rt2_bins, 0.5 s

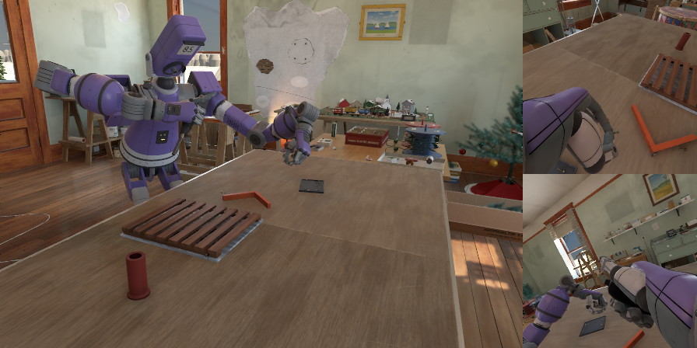R 522 -31 1057, -28 85 -44, 88 42 24, 0, tips 67 95 79, 21 34 77, 5 30 65, -11 29 63. L 605 258 882, -32 -48 -81, -95 18 27, 0, tips 18 -40 106, 19 -52 108, 7 -45 63, -10 -43 55. Base. Camera 1610 -568 1237, -78 56 -29, 57 82 2

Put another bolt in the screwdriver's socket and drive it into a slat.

0 128 128 128 128 128 128 255 128 128 128 128 128 128 128 128 128 128 128 128 115 45 165 93 176 163 255 128 128 128 128 128 128 128 128 128 128 128 128 128 128 128
